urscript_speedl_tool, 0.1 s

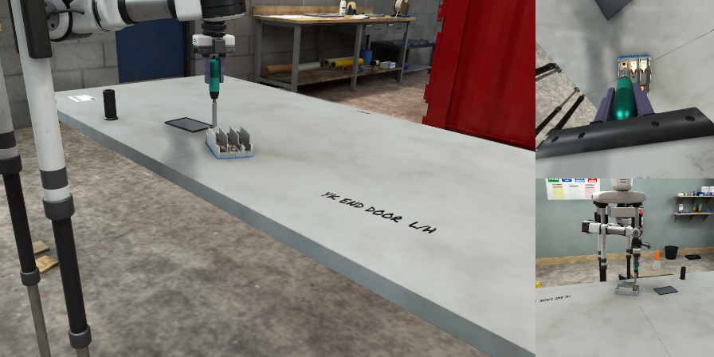R -145 252 1356, 0 100 -1, 87 0 49, 31. Base. Camera 1210, 2 38 92, 100 -4 0

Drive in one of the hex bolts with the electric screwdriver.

speedl(in_tool([0.025, 0.001, 0.066, 0.00, 0.00, 0.00]), a=5)
rq_move(254)
set_base([0.000, 0.000, 0.00])
